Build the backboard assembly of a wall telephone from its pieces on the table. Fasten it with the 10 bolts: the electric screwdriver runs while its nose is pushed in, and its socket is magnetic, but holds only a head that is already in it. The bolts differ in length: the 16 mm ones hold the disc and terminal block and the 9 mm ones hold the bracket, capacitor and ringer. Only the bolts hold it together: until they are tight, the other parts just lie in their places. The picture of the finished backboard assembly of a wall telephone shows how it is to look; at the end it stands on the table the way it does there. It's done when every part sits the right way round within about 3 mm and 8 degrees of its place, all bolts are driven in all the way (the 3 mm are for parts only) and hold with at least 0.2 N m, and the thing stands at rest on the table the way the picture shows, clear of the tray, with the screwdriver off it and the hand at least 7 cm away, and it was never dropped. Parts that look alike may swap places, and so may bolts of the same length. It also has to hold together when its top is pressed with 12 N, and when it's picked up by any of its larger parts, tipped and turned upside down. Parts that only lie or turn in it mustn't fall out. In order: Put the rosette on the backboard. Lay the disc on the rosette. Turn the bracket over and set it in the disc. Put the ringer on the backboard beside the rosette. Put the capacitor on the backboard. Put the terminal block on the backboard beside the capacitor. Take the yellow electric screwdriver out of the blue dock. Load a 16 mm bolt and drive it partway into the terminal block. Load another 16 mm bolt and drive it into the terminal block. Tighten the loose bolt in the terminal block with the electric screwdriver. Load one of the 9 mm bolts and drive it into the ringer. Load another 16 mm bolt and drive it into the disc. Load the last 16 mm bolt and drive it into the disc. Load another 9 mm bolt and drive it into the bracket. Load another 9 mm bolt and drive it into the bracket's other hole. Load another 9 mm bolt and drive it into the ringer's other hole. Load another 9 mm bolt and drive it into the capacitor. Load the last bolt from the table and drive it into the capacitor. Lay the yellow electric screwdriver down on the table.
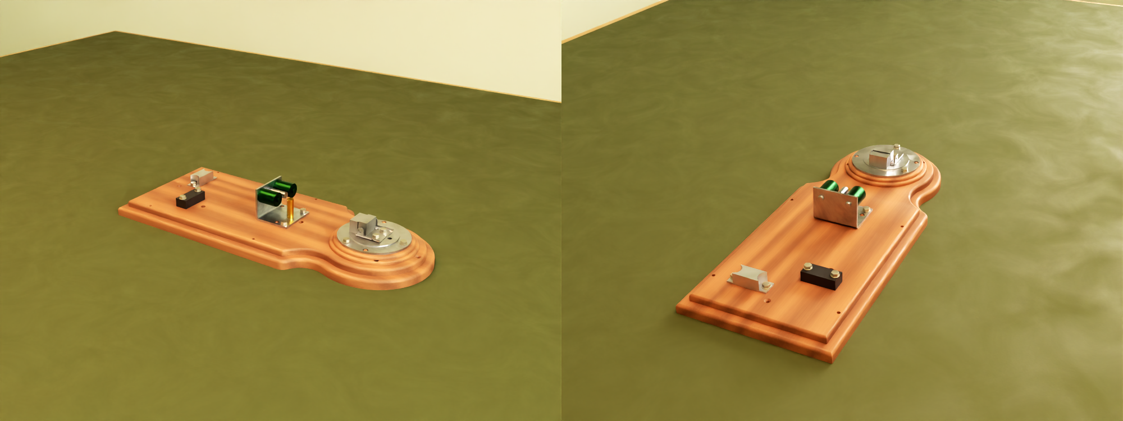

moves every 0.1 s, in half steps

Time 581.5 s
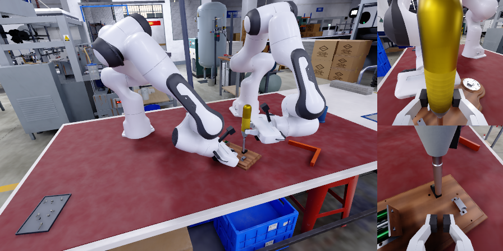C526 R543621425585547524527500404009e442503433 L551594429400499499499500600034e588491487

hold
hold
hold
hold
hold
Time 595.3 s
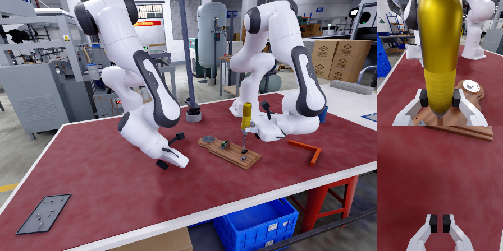C526 R481620405557581516562471428009e427481449 L551591429400499499499500600034e588489488

R394502466481478513500
R396502466481478513500
R396504468481478513500
R400504470483478513500
R404504469485478513500
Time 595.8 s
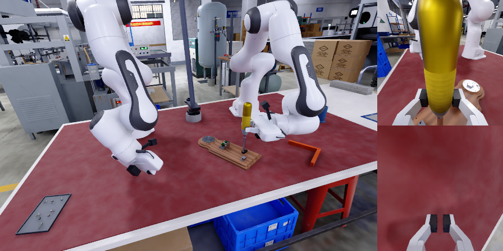C526 R456621398546588513578468446009e421479451 L552591429400499499499500600034e588489488

R402502466485478515500
R400500466485478515500
R398498466485476515500
R394500468487476515500
R394502468487476515500
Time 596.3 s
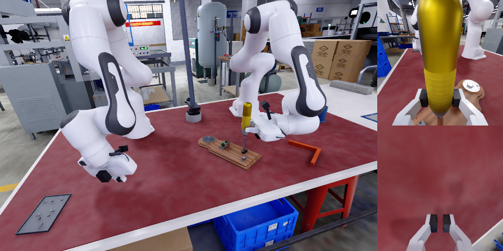C526 R427621388530595509592473472009e416479451 L551591429400499499499500600034e588489488

R396504468487476515500
R400504468489476515500
R404502468491478515500
R402502468491476515500
R398502466491474517500
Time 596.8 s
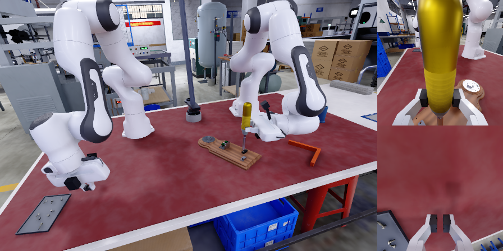C526 R400622379516599505599484497009e410482448 L551591429400499499499500600034e588489488

R394502466491474517500
R398502468491476517500
R404502469493478514500
R416504475495478512500
R437504482495484510500
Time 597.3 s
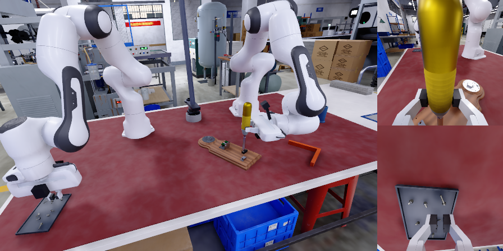C526 R375623372503600501598497519009e404487444 L551591429400499499499500600034e588489488

R459506486496490508500
R479504491
R492504498
hold
hold
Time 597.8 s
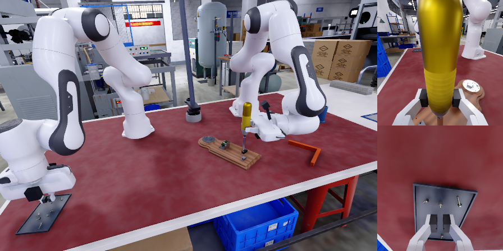C526 R371624370500600500598500522009e402489442 L551591429400499499499500600034e588489488

hold
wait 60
R500502500
R500504500
R500508500
R500510500500502500500
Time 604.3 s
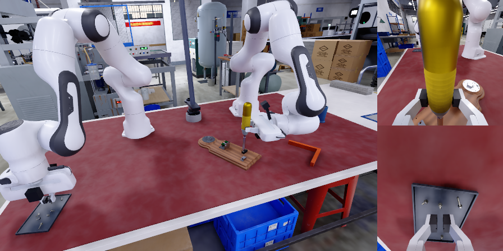C526 R371624370500600500598500522009e402489442 L551591429400499499499500600034e588489488

R500514500
R500514498
R500512498
R500508498
R500506500
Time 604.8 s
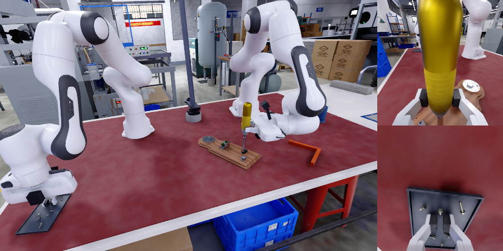C526 R371628370500600500598500521009e402491440 L551591429400499499499500600034e588489488

hold
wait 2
R500502500
hold
hold
R500500500500500500492
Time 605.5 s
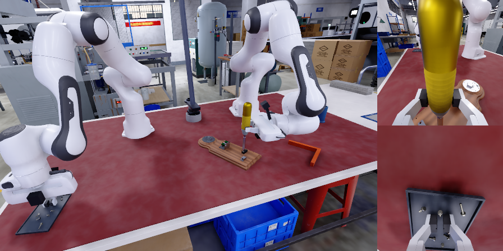C526 R371628370500600500598500521009e402491440 L551591429400499499499500600034e588489488

hold
hold
hold
hold
hold
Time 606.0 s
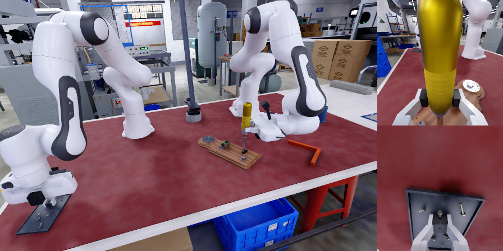C526 R371628370500600500598500521001e402491440 L551591429400499499499500600034e588489488

hold
hold
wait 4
R500500500500500500509
R500496500
R500490500
